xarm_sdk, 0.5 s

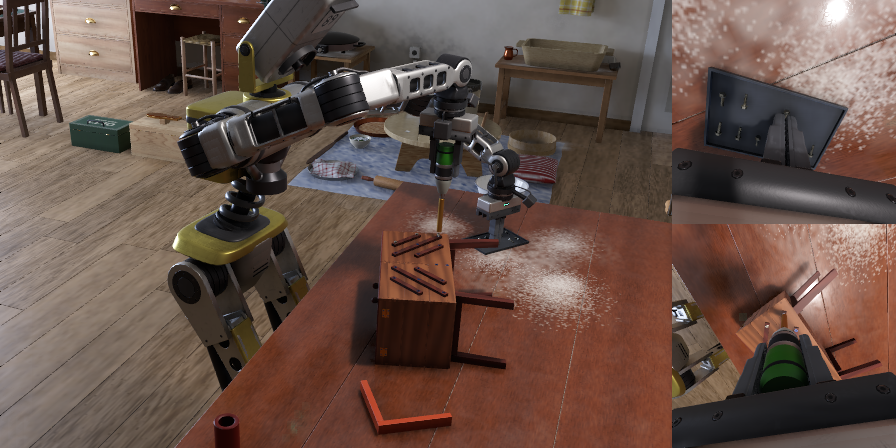R 411 114 311, 0 0 -100, 100 6 0, 37. L 432 454 16, 0 0 -100, -43 -90 0, 2. Base. Camera 987 -1352 885, -45 79 -41, 86 50 2
right.set_servo_cartesian([411.2, 114.4, 310.8, 179.9, -0.1, 93.5])
right.set_gripper_position(283)
left.set_servo_cartesian([432.3, 454.5, 16.1, 179.8, -0.1, -25.5])
left.set_gripper_position(12)
base.move(0.0, 0.0, 0.0)

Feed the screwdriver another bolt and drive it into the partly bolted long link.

right.set_servo_cartesian([411.2, 114.5, 315.8, 179.9, -0.1, 93.5])
right.set_gripper_position(0)
left.set_servo_cartesian([432.3, 454.4, 21.1, 179.8, -0.1, -25.5])
left.set_gripper_position(0)
